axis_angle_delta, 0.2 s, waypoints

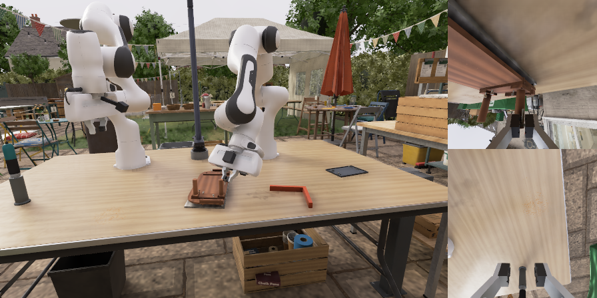R 520 -329 271, 0 0 -100, 96 -28 0, 30. L 550 75 80, 43 -48 -77, 69 72 -6, 6. Camera 1301 -38 380, -96 13 -25, 14 99 -3

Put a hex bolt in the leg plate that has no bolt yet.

right position: 0.0 0.0 0.0
left position: 0.0 -0.1 -0.6; rotation: -0.81 0.59 0.00 0.5; gripper: 0.0
